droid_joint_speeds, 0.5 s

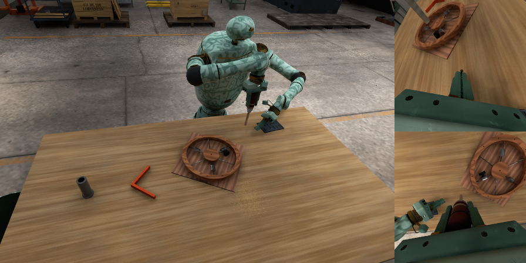R joints 122 36 -84 103 -123 127 33, 509 -153 1037, 10 -2 -99, -16 -99 0, 35. L joints 85 32 -89 101 -98 44 -85, 501 -35 822, 3 -76 -65, -74 42 -53, 2. Torso joints 210. Base. Camera 1128 -873 1631, -62 41 -66, 50 86 6

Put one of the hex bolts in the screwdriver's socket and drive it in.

[0.00, 0.00, 0.00, 0.00, 0.00, 0.00, 0.00, 0.78, -0.57, -0.16, 0.46, -0.20, 0.60, -0.33, 0.13, 1.00, 0.000, 0.000, 0.000, 0.000]
